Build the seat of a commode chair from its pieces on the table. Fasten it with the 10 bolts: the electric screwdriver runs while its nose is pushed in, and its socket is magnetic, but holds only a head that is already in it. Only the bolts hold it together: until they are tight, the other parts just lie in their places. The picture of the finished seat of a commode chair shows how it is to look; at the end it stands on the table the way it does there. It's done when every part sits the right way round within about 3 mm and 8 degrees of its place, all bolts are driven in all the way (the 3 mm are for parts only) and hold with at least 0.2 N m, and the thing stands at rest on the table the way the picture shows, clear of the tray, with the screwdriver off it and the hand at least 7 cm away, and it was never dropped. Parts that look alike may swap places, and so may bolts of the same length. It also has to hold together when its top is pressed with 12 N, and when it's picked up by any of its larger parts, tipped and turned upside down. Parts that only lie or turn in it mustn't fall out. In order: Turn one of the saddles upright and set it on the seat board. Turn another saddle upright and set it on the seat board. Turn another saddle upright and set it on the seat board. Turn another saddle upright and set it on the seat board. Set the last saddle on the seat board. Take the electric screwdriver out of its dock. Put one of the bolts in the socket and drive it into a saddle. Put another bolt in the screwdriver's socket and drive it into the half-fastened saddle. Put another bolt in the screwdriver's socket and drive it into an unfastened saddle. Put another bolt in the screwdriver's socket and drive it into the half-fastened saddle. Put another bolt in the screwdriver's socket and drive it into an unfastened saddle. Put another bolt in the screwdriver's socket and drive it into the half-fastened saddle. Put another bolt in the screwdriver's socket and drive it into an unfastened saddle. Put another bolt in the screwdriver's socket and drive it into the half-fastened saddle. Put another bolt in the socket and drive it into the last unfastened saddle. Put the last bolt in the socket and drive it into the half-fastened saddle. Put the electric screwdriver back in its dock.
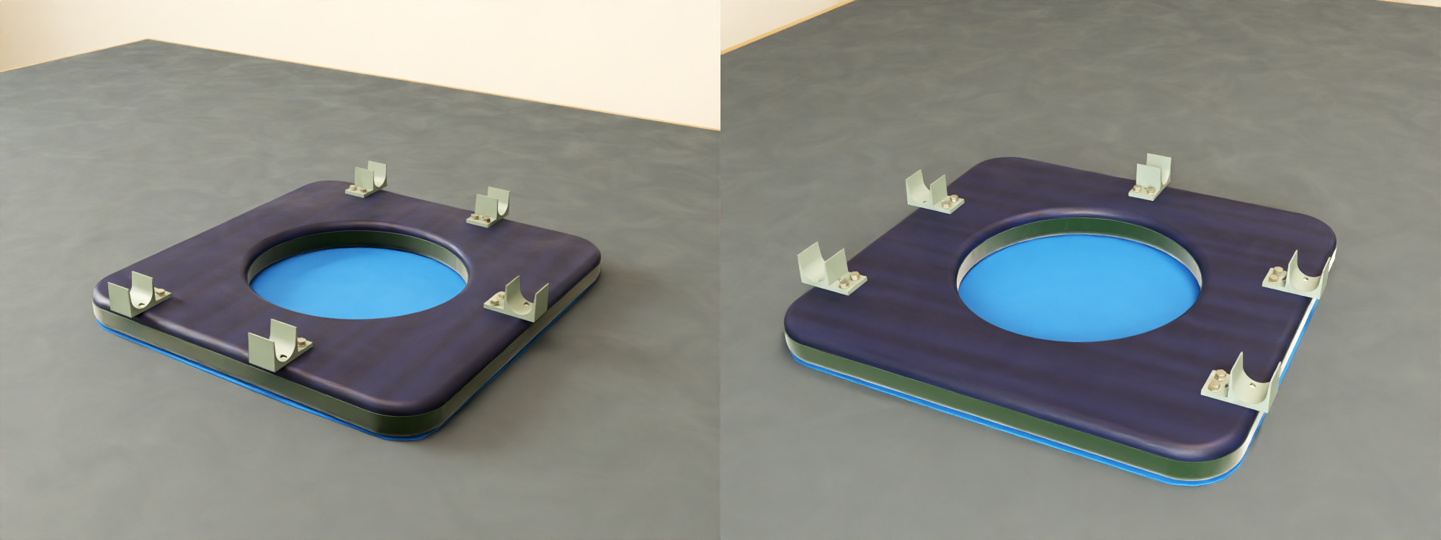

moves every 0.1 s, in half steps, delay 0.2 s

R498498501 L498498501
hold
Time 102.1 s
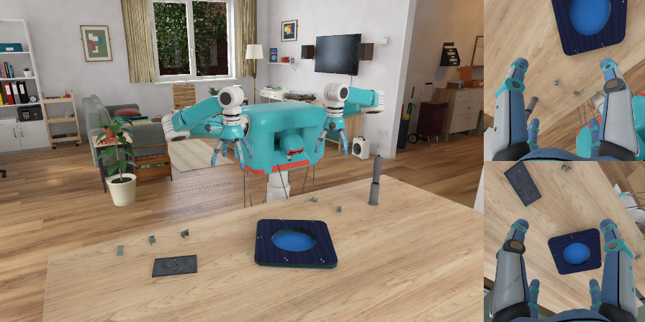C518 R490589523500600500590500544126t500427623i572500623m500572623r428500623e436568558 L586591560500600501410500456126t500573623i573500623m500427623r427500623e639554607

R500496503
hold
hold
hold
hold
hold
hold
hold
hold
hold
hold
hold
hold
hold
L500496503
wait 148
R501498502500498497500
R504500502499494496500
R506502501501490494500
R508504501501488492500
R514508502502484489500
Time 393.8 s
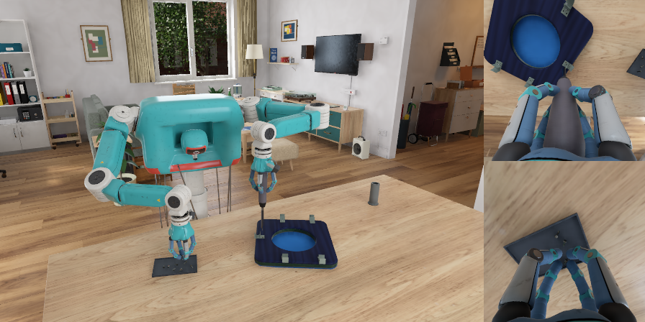C518 R447664492500600500548500412014t500486623i513500623m500514623r486500623e378607515 L516620528499600501470501405022t500517622i518500622m500482622r483500622e572562574

Lt499470477i459497461m498543456r543497458
Lt499470477i459497462m498543456r543497458
Lt499470477i459497461m498543456r543497458
Lt499470478i459497462m498543457r543497459
Lt499470478i459497462m498543457r543497459
Lt499470477i459497461m498543456r543497458
Lt499470477i459497462m498543456r543497458
Lt499470477i459497461m498543456r543497458
Lt499470478i459497462m498543457r543497459
Lt499470478i459497462m498543457r543497459
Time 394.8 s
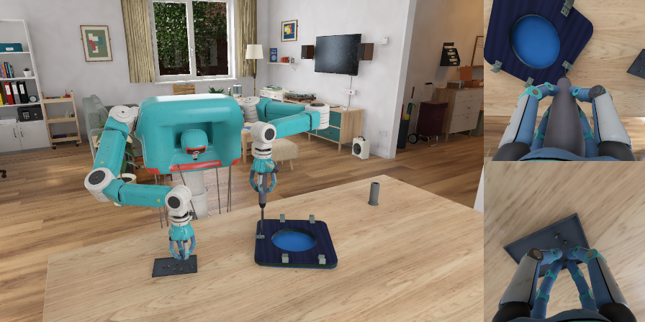C518 R447664492500600500548500412014t500486623i513500623m500514623r486500623e378607515 L516620528499600501470501405022t500517622i518500622m500482622r483500622e572562574

Lt499470477i459497461m498543456r543497458
Lt499470477i459497461m498543456r543497458
Lt499470477i459497461m498543456r543497458
Lt499470478i459497462m498543457r543497459
Lt499470478i459497462m498543457r543497459
Lt499470477i459497461m498543456r543497458
Lt499470477i459497461m498543456r543497458
Lt499470477i459497461m498543456r543497458
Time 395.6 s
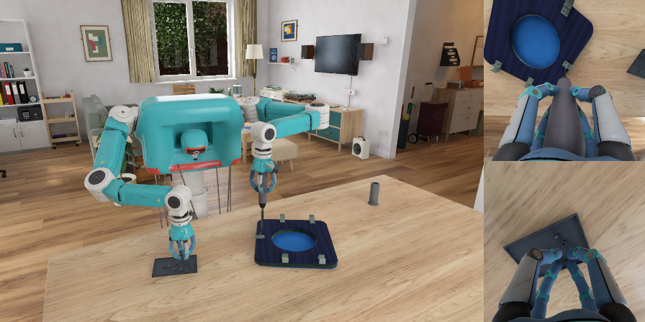C518 R447664492500600500548500412014t500486623i513500623m500514623r486500623e378607515 L516620528499600501470501405022t500517622i518500622m500482622r483500622e572562574

Lt499470478i459497462m498543457r543497459
Lt499470478i459497462m498543457r543497459
Lt499470477i459497461m498543456r543497458
Lt499470477i459497461m498543456r543497458
Lt499470477i459497461m498543456r543497458
Lt499470478i459497462m498543457r543497458
Lt499470478i459497462m498543457r543497458
Lt499470477i459497461m498543456r543497458
Lt499470477i459497461m498543456r543497458
Lt499470477i459497461m498543456r543497458
R500500503 Lt499470478i459497462m498543457r543497458
R500510503 L500500500t499470478i459497462m498543457r543497458
R500520503 L500506497t499470477i459497461m498543456r543497458
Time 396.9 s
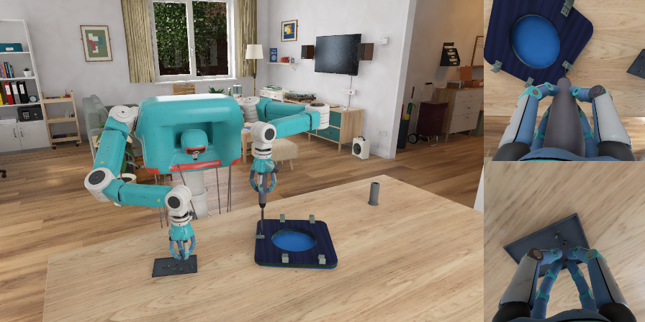C518 R447664492500600500548500412014t500486623i513500623m500514623r486500623e378607515 L516620528499600501470501405022t500517622i518500622m500482622r483500622e572562574

R500524503 L502508496t499470477i459497461m498543456r543497458
R498522501 L502506499t499470477i459497461m498543456r543497458
R498516501 L501506502t499470478i459497462m498543457r543497458
R500508503 L500504503t499470478i459497462m498543457r543497458
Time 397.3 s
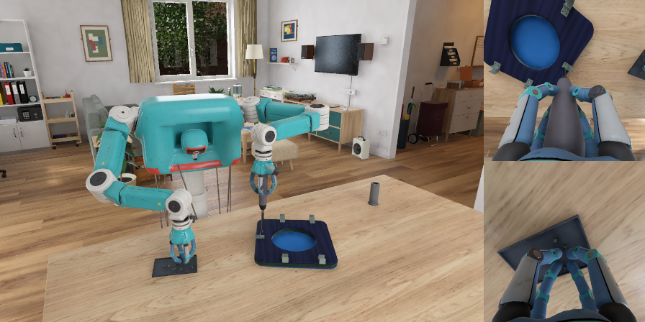C518 R447669492500600500548500412014t500486623i513500623m500514623r486500623e379609516 L517622527499600501470501405022t500517622i518500622m500482622r483500622e572563574

L500504503t499470477i459497461m498543456r543497458
R498498501 L498502501t499470477i459497461m498543456r543497458
L500500500t499470477i459497461m498543456r543497458
L500500500t499470478i459497462m498543457r543497458
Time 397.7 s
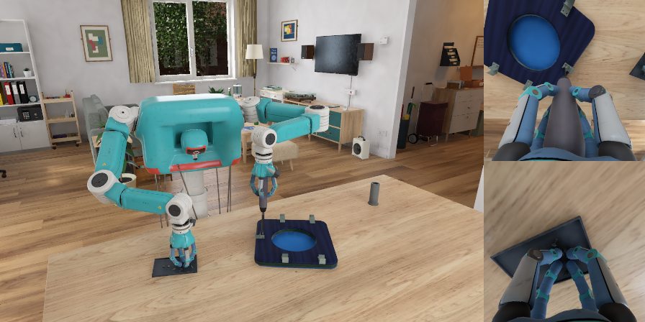C518 R447672492500600500548500412014t500486623i513500623m500513623r486500623e379610517 L517625527499600501470501405022t500517622i518500622m500482622r483500622e572565574

Lt499470478i459497462m498543457r543497458
Lt499470477i459497461m498543456r543497458
L498494504t499470477i459497461m498543456r543497458
L496496505t499470477i459497461m498543456r543497458
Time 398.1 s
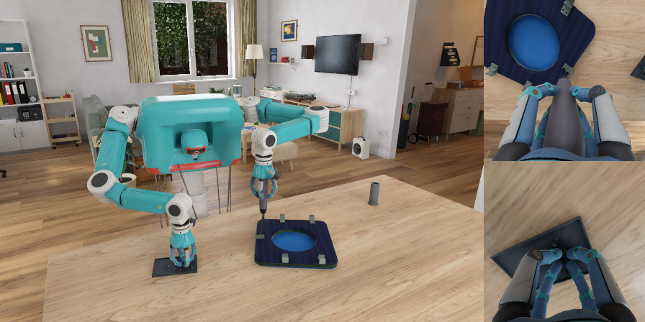C518 R447672492500600500548500412014t500486623i513500623m500513623r486500623e379610517 L517626527499600501470501405022t500517622i518500622m500482622r483500622e572565574

Rt500500501 Lt499470478i459497462m498543457r543497458
Lt499470478i459497462m498543457r543497458
Rm500501501 L501494502t499470477i459497461m498543456r543497458
L504494502t499470477i459497461m498543456r543497458
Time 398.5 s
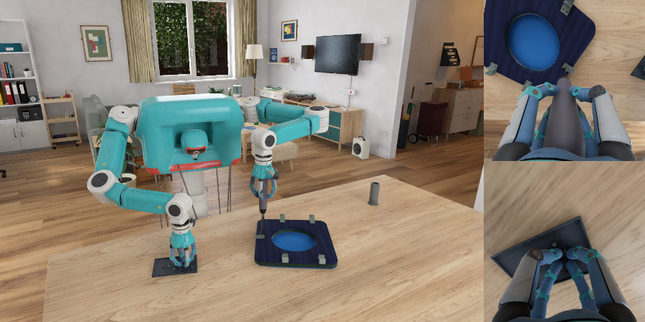C518 R447672492500600500548500412014t500486623i513500623m500513623r487500623e379610517 L517626527499600501470501405022t500517622i518500622m500482622r483500622e572565574

Lt499470477i459497461m498543456r543497458
L498496501t499470477i459497461m498543456r543497458
L497496500t499470477i459497461m498543456r543497458
Rt500499500m500501500 L498496497t499470478i459497462m498543457r543497458
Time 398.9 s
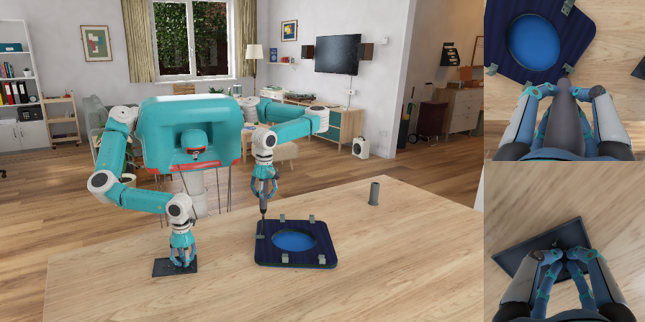C518 R447671492500600500548500412013t500487623i513500623m500513623r486500623e379610517 L517626527499600501470501405022t500517622i518500622m500482622r483500622e572565574

Lt499470478i459497462m498543457r543497458
Lt499470478i459497462m498543457r543497458
L500494503t499470478i459497462m498543457r543497458
Lt499470478i459497462m498543457r543497458
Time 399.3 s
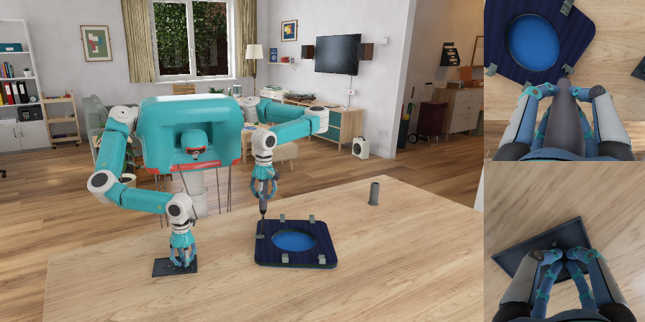C518 R447672492500600500548500412013t500487623i513500623m500513623r486500623e379610517 L517626527499600501470501405022t500517622i518500622m500482622r483500622e572566573

L500496503t499470477i459497461m498543456r543497458
Lt499470477i459497461m498543456r543497458
Lt499470478i459497462m498543457r543497458
Lt499470478i459497462m498543457r543497458
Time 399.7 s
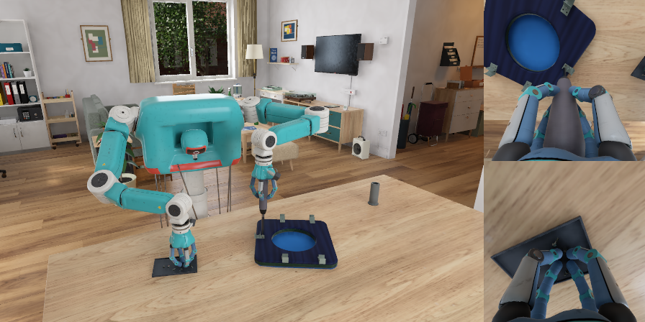C518 R447672492500600500548500412013t500487623i513500623m500514623r486500623e379610517 L517626527499600501470501405022t500517622i518500622m500482622r483500622e572566574

Rt500499500 Lt499470478i459497462m498543457r543497458
Rm500500501 Lt499470477i459497461m498543456r543497458
Rt500504500i496500500m500496500r504500500 Lt499470477i459497461m498543456r543497458
Rm500495500 Lt499470478i459497462m498543457r543497458
Rt500505500i496500500m500495500r505500500 Lt499470478i459497462m498543457r543497458
Rt500505500i495500500m500495500r505500500 Lt499470478i459497462m498543457r543497458
Rt500505500m500495500r505500500 Lt499470478i459497462m498543457r543497458
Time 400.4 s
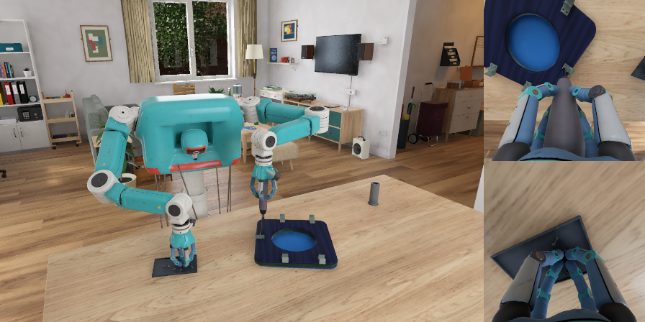C518 R447672492500600500548500412007t500490623i511500623m500510623r489500623e379610517 L517626527499600501470501405022t500517622i518500622m500482622r483500622e572566574

Rt500505500i495500500m500495500r505500500 Lt499470478i459497462m498543457r543497458
Rt500505500i494500500m500495500r506500500 Lt499470478i459497462m498543457r543497458
Rt500507496i490500494m500489494r511500494 Lt499470478i459497462m498543457r543497458
R500500503t500516489i477500484m500477484r523500484 Lt499470478i459497462m498543457r543497458
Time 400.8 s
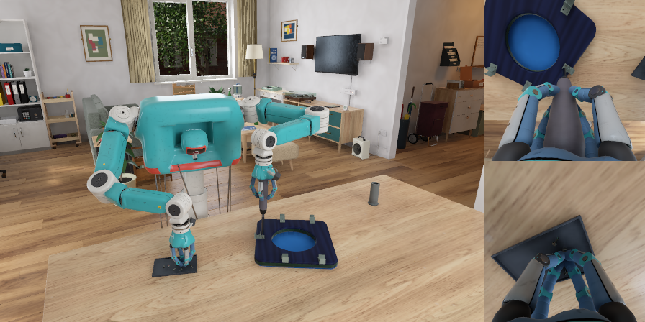C518 R447671492500600500548500412000t500494624i508500624m500507624r492500624e379610517 L517626527499600501470501405022t500517622i518500622m500482622r483500622e572566574

R500492503t500523484i469500475m500467474r533500474 L498496501t499470478i459497462m498543457r543497458
R500478503t500523483i468500474m500467472r533500473 L500498503t499470478i459497462m498543457r543497458
R500466500i469500474m500467473 L500498503t499470478i459497462m498543457r543497458
R501464502 L500498503t499470478i459497462m498543457r543497458
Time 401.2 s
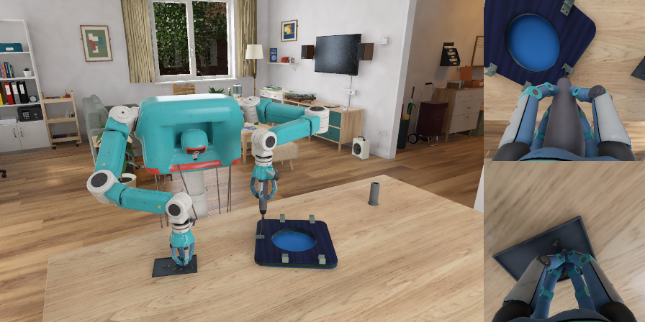C518 R447670492500600500548500412000t500496623i505500623m500506624r494500624e379610517 L517627527499600501470501405022t500517622i518500622m500482622r483500622e572566574

R501468502 L498500501t499470478i459497462m498543457r543497458
R500474503 L498500501t499470478i459497462m498543457r543497458
R500482503 Lt499470478i459497462m498543457r543497458
Lt499470478i459497462m498543457r543497458
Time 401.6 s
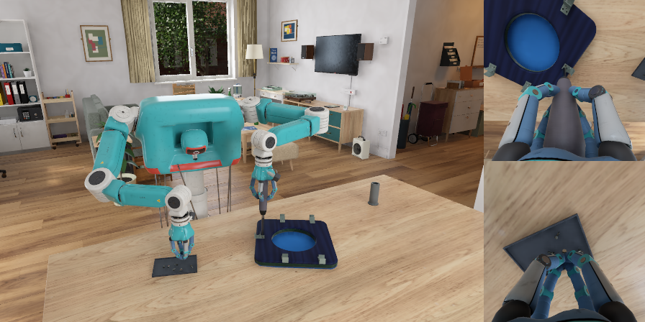C518 R447663492500600500548500412000t500496623i505500623m500505624r494500624e378608515 L517627527499600501470501405022t500517622i518500622m500482622r483500622e572566574

R500496500 Lt499470478i459497462m498543457r543497458
L500500503t499470478i459497462m498543457r543497458
Lt499470478i459497462m498543457r543497458
Lt499470478i459497462m498543457r543497458
Lt499470478i459497462m498543457r543497458
Lt499470478i459497462m498543457r543497458
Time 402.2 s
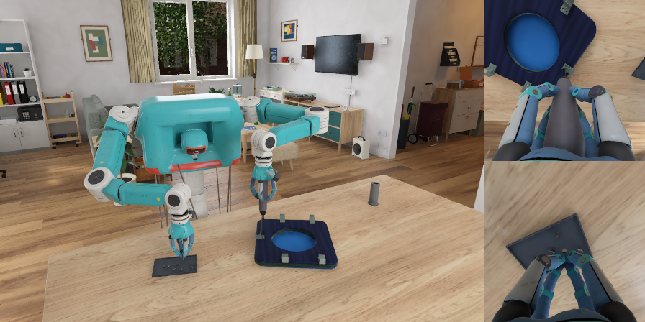C518 R447663492500600500548500412000t500496623i505500623m500505624r494500624e378607515 L517627527499600501470501405022t500517622i518500622m500482622r483500622e572566574

Lt499470478i459497462m498543457r543497458
Lt499470478i459497462m498543457r543497458
Lt499470478i459497462m498543457r543497458
Lt499470478i459497462m498543457r543497458
Lt499470478i459497462m498543457r543497458
Lt499470478i459497462m498543457r543497458
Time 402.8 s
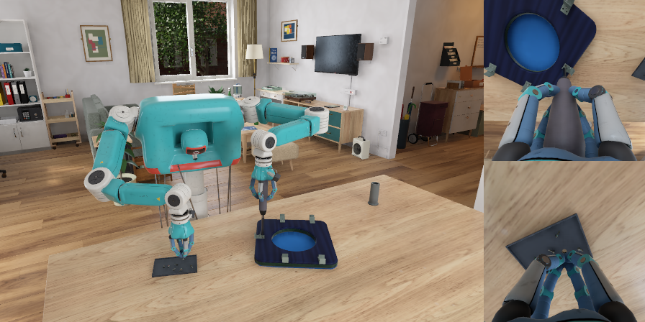C518 R447663492500600500548500412000t500496623i505500623m500506624r494500624e378607515 L517627527499600501470501405022t500517622i518500622m500482622r483500622e572566574

Lt499470478i459497462m498543457r543497458
R510496503502508493500 L501502502t499470478i459497462m498543457r543497458
R523498508507520482500 L500504500t499470478i459497462m498543457r543497458
R536500511512534476500 L501504502t499470478i459497462m498543457r543497458
